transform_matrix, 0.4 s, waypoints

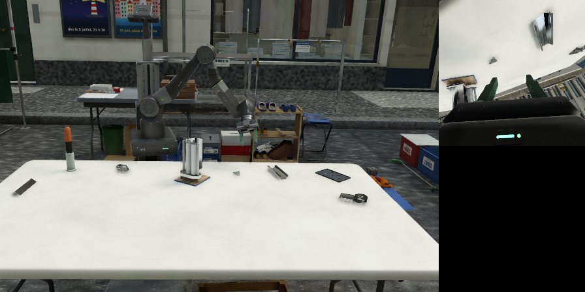R 458 456 902, 73 -16 -67, 42 87 25, 62. Base. Camera 2321 -213 1518, -92 25 -31, 26 97 2
matrix: -0.543 0.418 0.728 0.458 0.459 0.874 -0.159 0.456 -0.703 0.248 -0.667 0.902; gripper: 0.062
base: 0.000 0.000 0.000

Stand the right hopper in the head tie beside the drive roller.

matrix: -0.465 0.023 0.885 0.460 0.112 0.993 0.033 0.559 -0.878 0.114 -0.464 0.835
